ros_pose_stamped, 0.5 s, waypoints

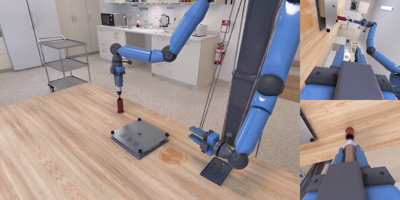R 420 -572 210, 0 0 -100, 4 -100 0, 33. L 400 40 151, 0 -100 0, 1 0 100, 32. Base. Camera 1034 516 694, -56 -70 -44, -78 63 0
right_pose: {position: {x: 0.4196, y: -0.5721, z: 0.2098}, orientation: {x: 1.000, y: 0.022, z: -0.001, w: 0.001}}
right_gripper: {position: 0.0329}
left_pose: {position: {x: 0.3998, y: 0.0403, z: 0.1513}, orientation: {x: 0.707, y: 0.002, z: -0.003, w: 0.708}}
left_gripper: {position: 0.0320}
base: {forward: 0.0000, left: 0.0000, turn_left: 0.000}

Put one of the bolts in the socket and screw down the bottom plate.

right_pose: {position: {x: 0.4202, y: -0.5718, z: 0.2705}, orientation: {x: 1.000, y: 0.022, z: 0.000, w: 0.001}}
right_gripper: {position: 0.0229}
left_pose: {position: {x: 0.3994, y: 0.0407, z: 0.1513}, orientation: {x: 0.708, y: 0.002, z: -0.003, w: 0.706}}
base: {forward: 0.0000, left: -0.0001, turn_left: 0.000}
